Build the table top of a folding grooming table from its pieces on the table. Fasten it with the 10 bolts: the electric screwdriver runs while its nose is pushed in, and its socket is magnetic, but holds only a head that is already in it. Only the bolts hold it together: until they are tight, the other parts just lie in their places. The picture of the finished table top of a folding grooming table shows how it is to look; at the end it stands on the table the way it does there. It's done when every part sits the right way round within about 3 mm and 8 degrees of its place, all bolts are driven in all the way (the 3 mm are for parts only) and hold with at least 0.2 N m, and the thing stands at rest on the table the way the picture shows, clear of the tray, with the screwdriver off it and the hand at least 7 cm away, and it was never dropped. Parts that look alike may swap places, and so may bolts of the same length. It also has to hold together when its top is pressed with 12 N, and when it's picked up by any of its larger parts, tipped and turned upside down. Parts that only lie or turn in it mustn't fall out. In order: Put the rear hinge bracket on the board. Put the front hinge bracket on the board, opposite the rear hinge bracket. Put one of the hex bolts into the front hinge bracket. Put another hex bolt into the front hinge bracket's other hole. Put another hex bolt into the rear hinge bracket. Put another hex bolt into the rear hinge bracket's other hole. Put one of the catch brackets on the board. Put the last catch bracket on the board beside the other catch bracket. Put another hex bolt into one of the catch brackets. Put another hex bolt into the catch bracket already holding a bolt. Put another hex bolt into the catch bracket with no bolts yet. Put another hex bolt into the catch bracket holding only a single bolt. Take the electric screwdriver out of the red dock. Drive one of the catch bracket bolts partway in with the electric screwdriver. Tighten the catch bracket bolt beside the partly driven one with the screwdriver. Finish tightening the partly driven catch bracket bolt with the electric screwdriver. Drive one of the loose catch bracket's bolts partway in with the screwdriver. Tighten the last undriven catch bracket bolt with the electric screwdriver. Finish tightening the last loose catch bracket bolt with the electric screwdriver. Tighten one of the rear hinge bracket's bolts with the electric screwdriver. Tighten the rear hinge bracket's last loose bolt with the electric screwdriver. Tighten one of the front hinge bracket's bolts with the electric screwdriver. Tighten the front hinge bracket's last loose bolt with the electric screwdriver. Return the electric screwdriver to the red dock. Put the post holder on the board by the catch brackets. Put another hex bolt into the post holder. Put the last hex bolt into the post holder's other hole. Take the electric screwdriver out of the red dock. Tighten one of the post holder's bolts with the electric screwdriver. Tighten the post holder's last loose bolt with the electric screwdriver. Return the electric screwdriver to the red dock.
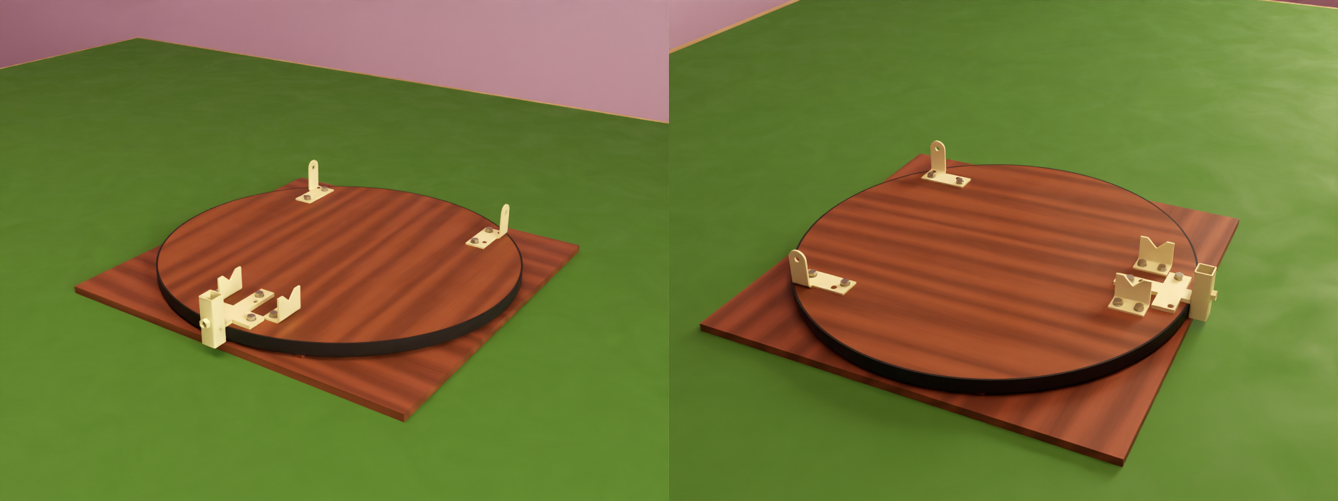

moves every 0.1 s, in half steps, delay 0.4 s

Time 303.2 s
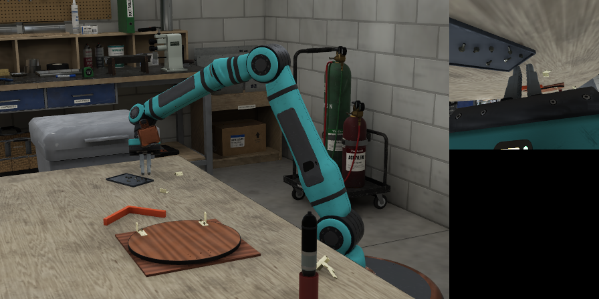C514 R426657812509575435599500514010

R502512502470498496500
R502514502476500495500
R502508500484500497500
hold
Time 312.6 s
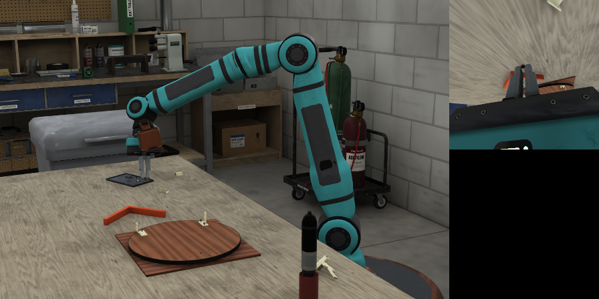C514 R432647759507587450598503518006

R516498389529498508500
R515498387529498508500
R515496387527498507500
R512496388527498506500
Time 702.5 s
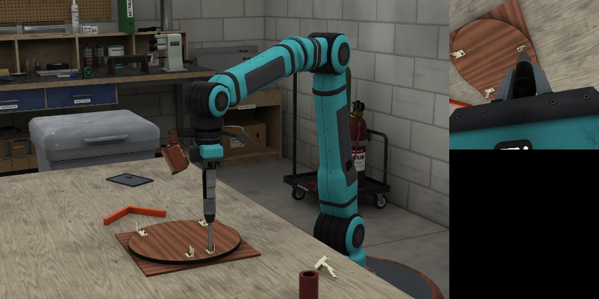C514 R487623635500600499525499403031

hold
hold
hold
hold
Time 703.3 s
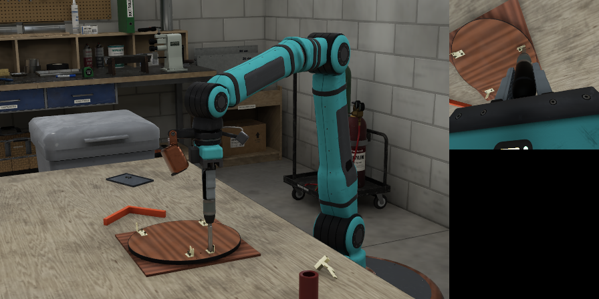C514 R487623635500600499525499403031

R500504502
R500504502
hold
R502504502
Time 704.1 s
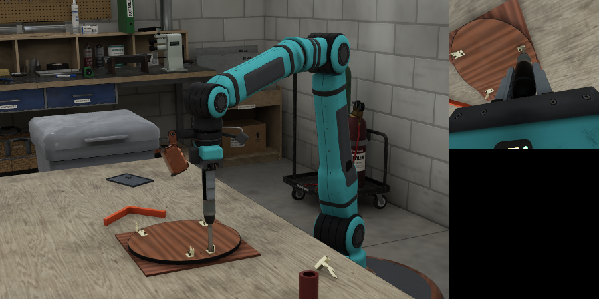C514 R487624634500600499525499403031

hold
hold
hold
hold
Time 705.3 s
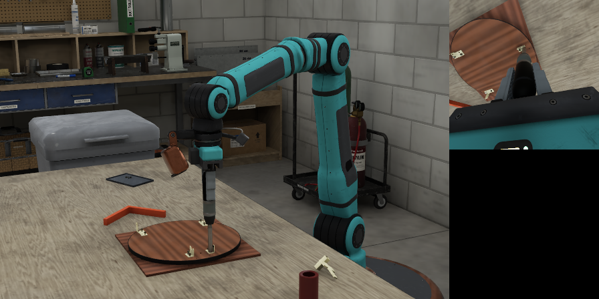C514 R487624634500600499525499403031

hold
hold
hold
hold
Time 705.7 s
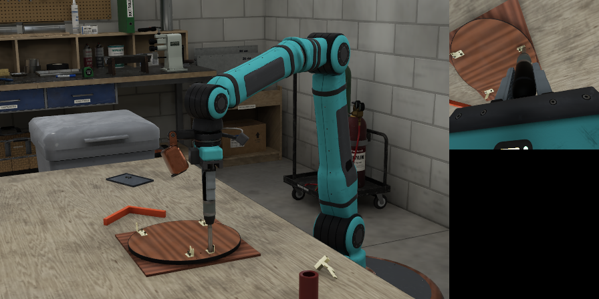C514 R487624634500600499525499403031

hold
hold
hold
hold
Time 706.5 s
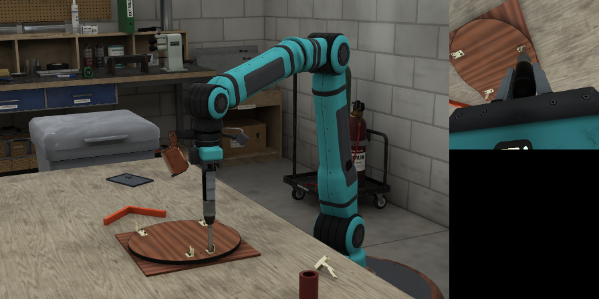C514 R487624634500600499525499403031

hold
hold
hold
hold
hold
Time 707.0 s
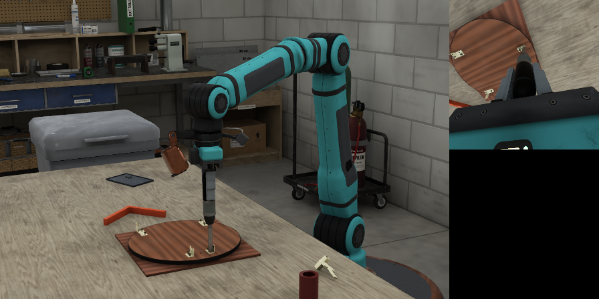C514 R487624634500600499525499403031

hold
hold
hold
hold
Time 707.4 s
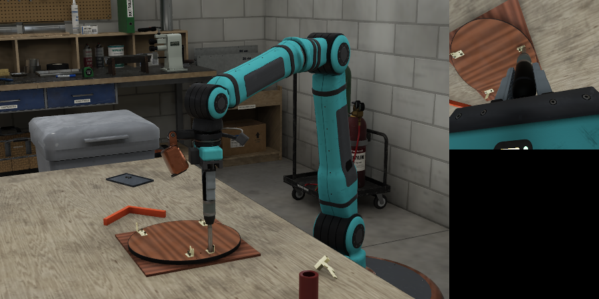C514 R487624634500600499525499403031

hold
hold
hold
hold
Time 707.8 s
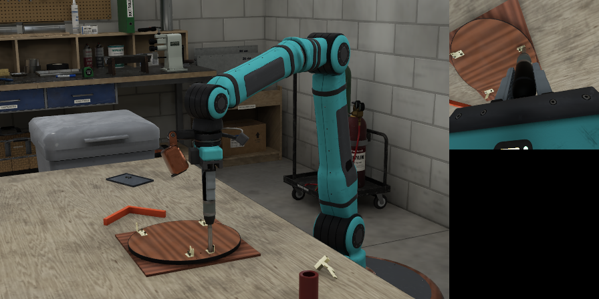C514 R487624634500600499525499403031

hold
hold
hold
hold
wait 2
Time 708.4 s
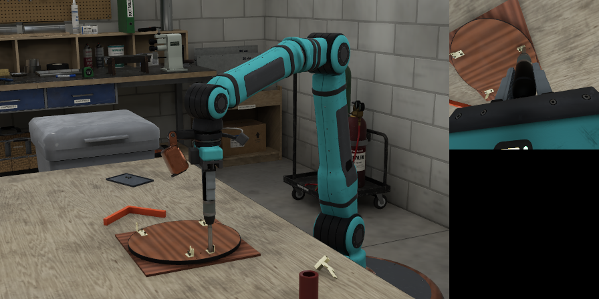C514 R487624634500600499525499403031

hold
hold
hold
hold
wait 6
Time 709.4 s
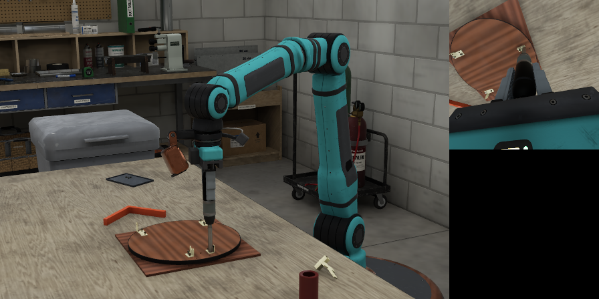C514 R487624634500600499525499403031

hold
hold
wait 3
R502500502
R502494502
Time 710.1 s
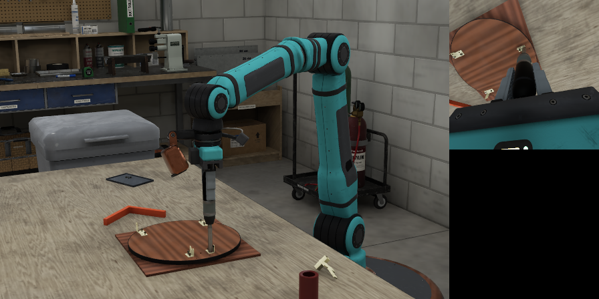C514 R487624634500600499525499403031

R502488502
R502486502
R499484506
R496482511
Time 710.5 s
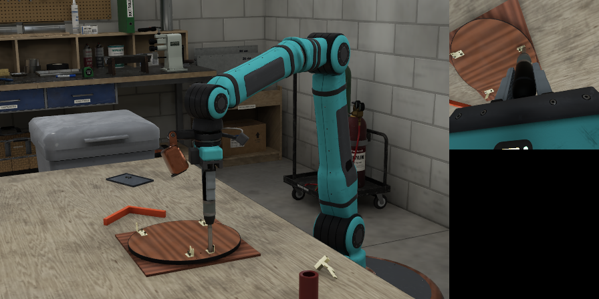C514 R487624634500600499525499403031

R494484519
R494492521
R496494518
R498496510
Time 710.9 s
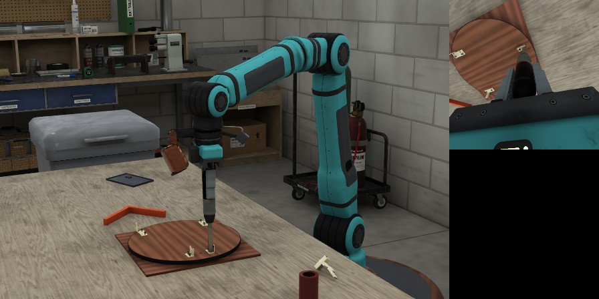C514 R487623634500600499525499403031

hold
hold
hold
hold
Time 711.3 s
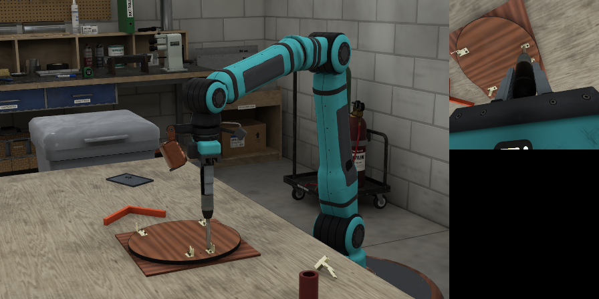C514 R486621638500600499525499403031

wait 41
R499498504
R499500504
R501502504
R502502502
hold
R502504502
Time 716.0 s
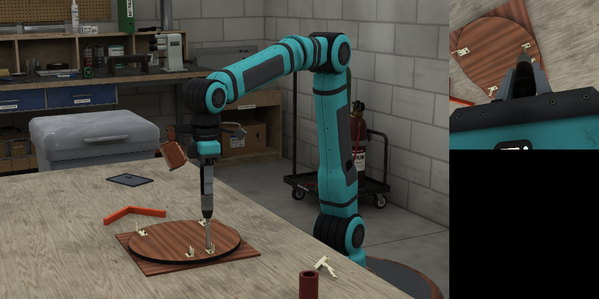C514 R486621638500600499525499403031

hold
R502506502
hold
R500506502
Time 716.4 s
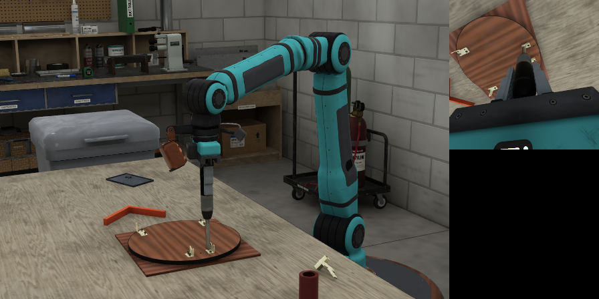C514 R486622638500600499525499403031

R500508502
R500508502
R502508502
hold
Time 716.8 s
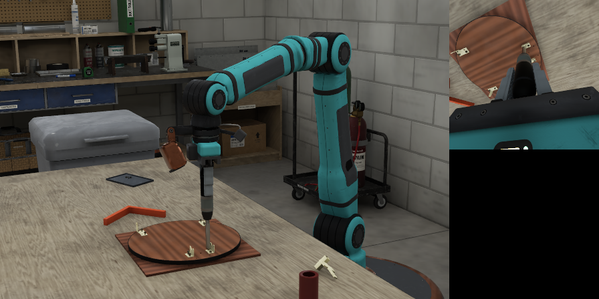C514 R486622638500600499525499403031

hold
hold
hold
R500506502
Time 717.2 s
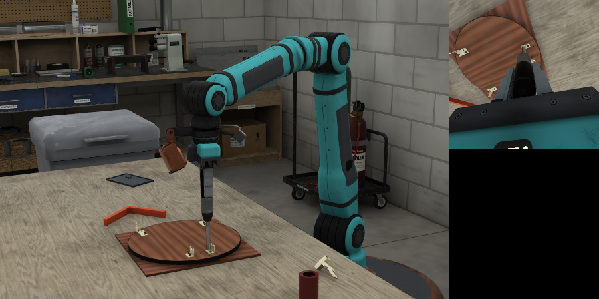C514 R486623638500600499525499403031

hold
hold
hold
hold
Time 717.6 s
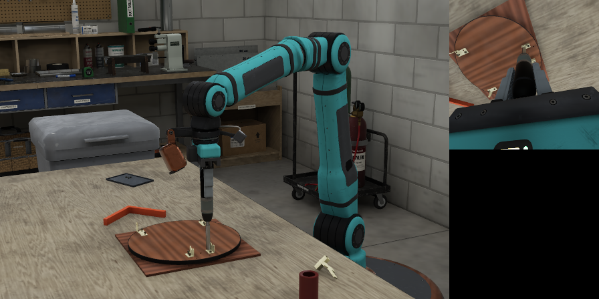C514 R486623638500600499525499403031

R502506502
hold
hold
hold
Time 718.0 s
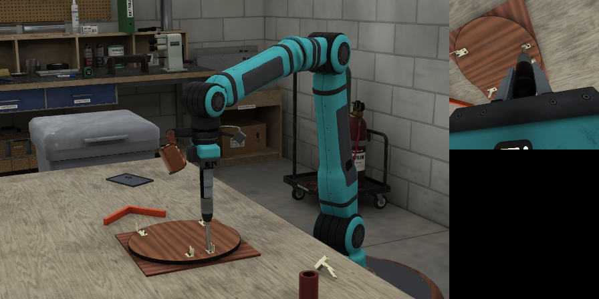C514 R486624638500600499525499403031

R501506504
hold
R502506502
hold
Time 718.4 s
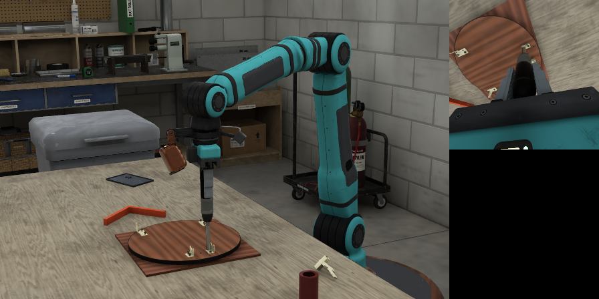C514 R486624638500600499525499403031

R500506502
hold
hold
hold
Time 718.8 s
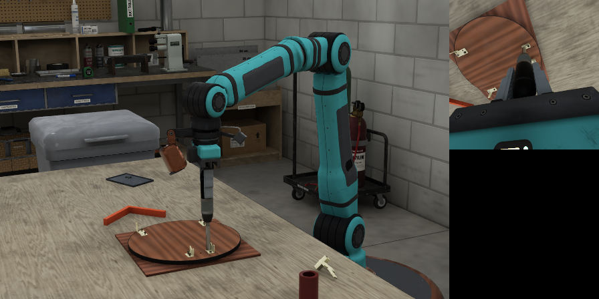C514 R486624638500600499525499403031

hold
hold
hold
hold
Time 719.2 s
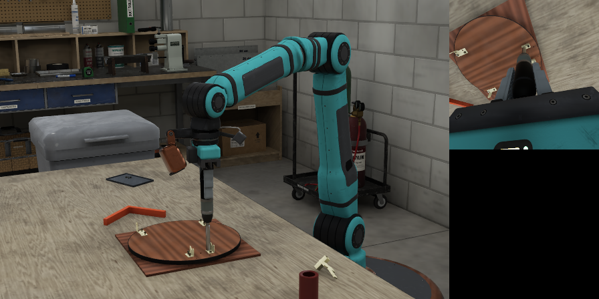C514 R486624638500600499525499403031

hold
hold
hold
hold
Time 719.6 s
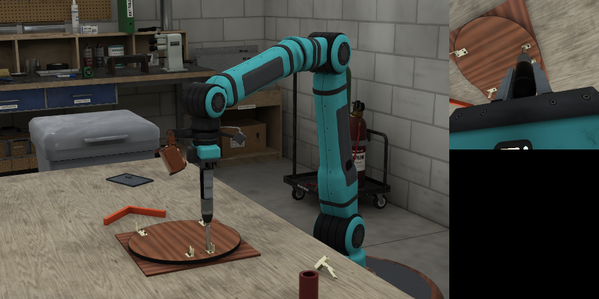C514 R486624638500600499525499403031

hold
hold
hold
hold
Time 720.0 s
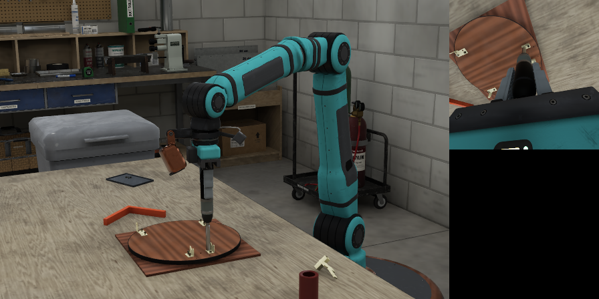C514 R486624638500600499525499403031

hold
hold
hold
hold
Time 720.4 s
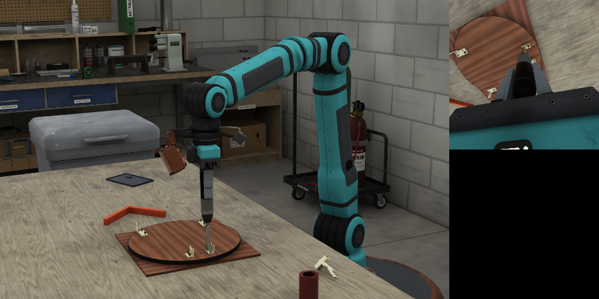C514 R486624638500600499525499403031

hold
hold
hold
hold
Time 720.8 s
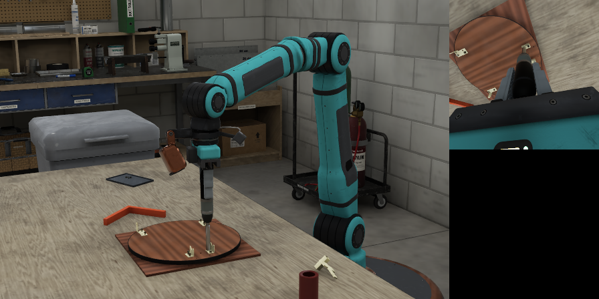C514 R486624638500600499525499403031

hold
hold
hold
hold
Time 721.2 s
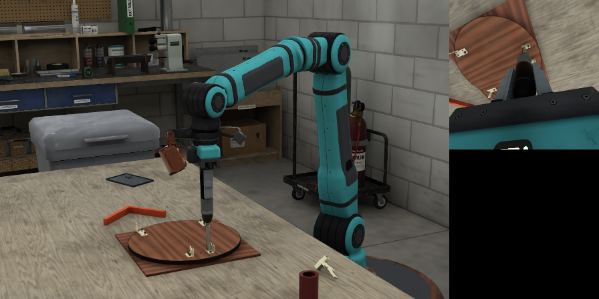C514 R486624638500600499525499403031

hold
hold
hold
hold
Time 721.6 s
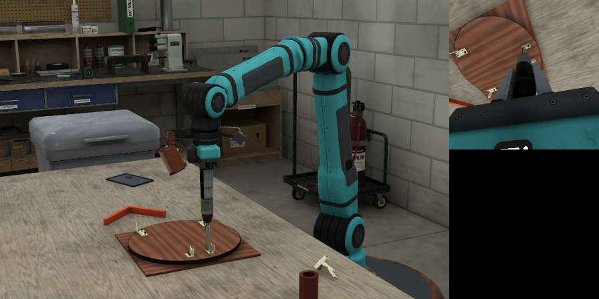C514 R486624638500600499525499403031

hold
hold
hold
hold
hold
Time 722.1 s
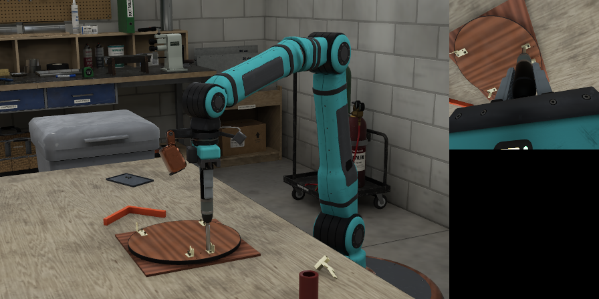C514 R486624638500600499525499403031

hold
hold
hold
hold
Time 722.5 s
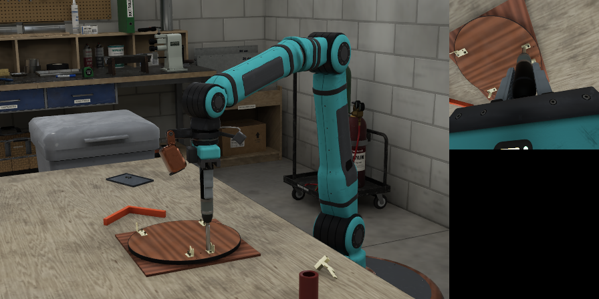C514 R486624638500600499525499403031

hold
hold
hold
hold
hold
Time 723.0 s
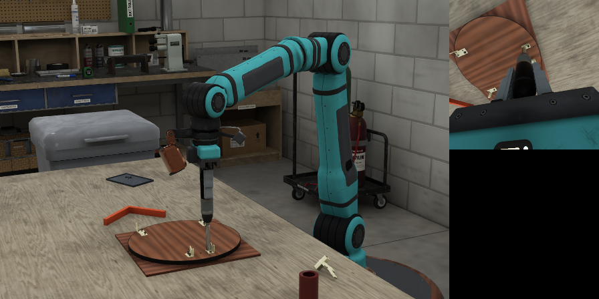C514 R486624638500600499525499403031

hold
hold
hold
hold
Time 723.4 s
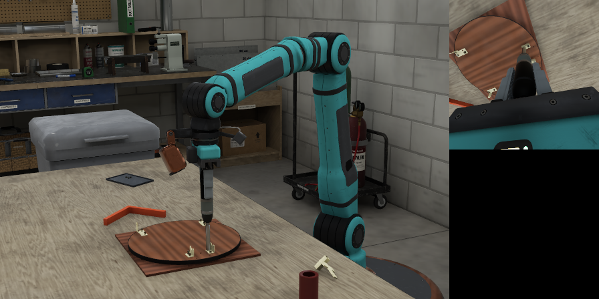C514 R486624638500600499525499403031

hold
hold
hold
hold
hold
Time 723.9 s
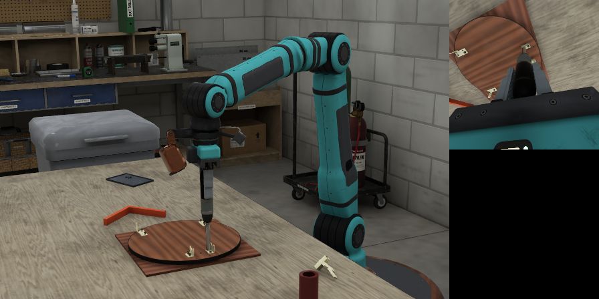C514 R486624638500600499525499403031

hold
hold
hold
hold
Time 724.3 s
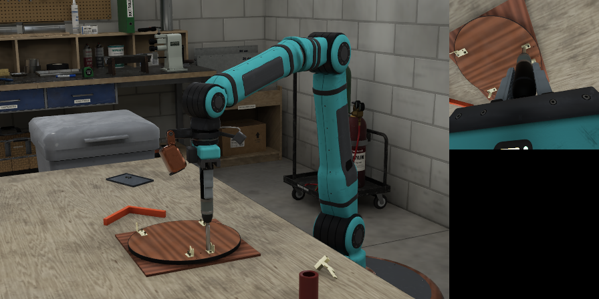C514 R486624638500600499525499403031

hold
hold
hold
hold
hold
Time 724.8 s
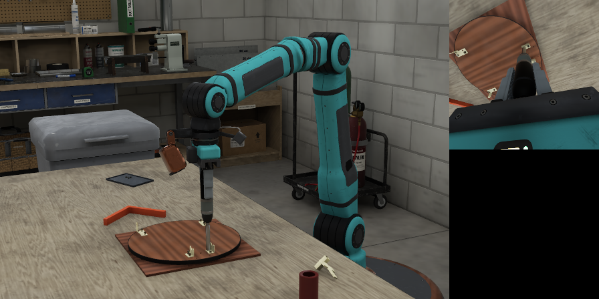C514 R486624638500600499525499403031

hold
hold
hold
hold
hold
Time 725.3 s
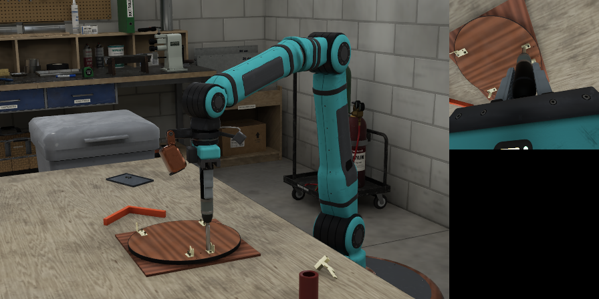C514 R486624638500600499525499403031

hold
hold
hold
hold
hold
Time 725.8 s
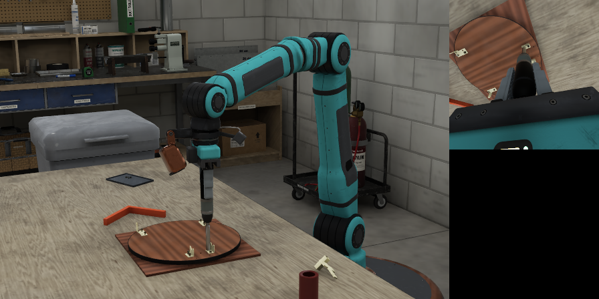C514 R486624638500600499525499403031

hold
hold
hold
hold
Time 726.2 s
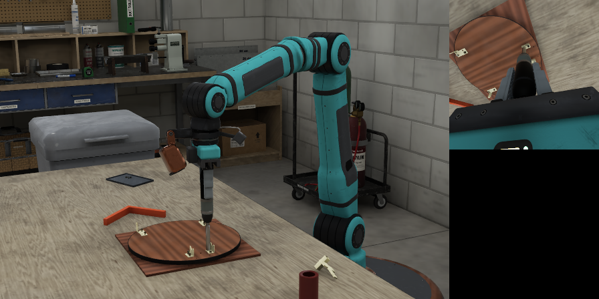C514 R486624638500600499525499403031

hold
hold
hold
hold
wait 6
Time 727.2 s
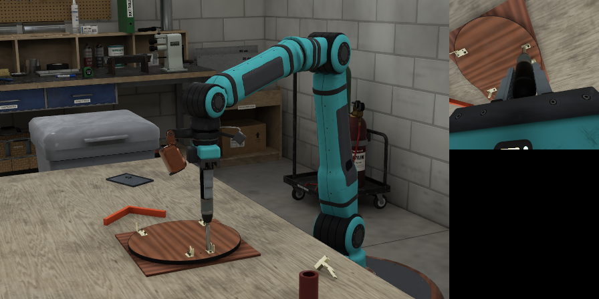C514 R486624638500600499525499403031

hold
hold
hold
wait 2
R502498502
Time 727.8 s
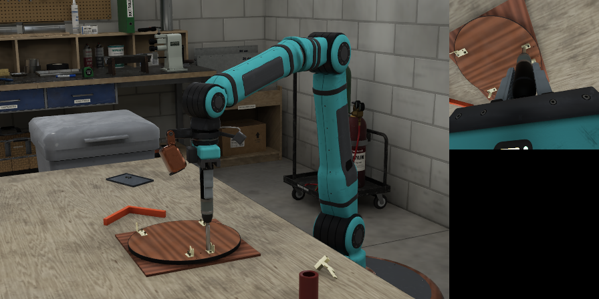C514 R486624638500600499525499403031

R502482502
R499466504
R497454504
R496440501
R491430496
R477430491
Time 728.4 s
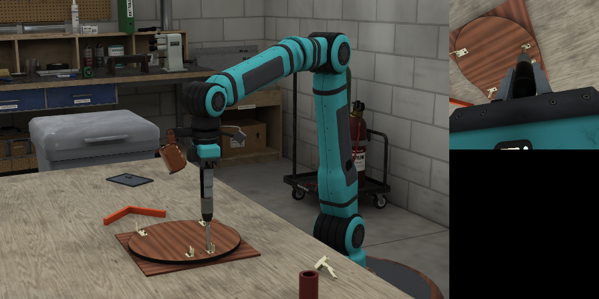C514 R486623638500600499525499403031

R456450483
R447484477
R455524481
R472546488
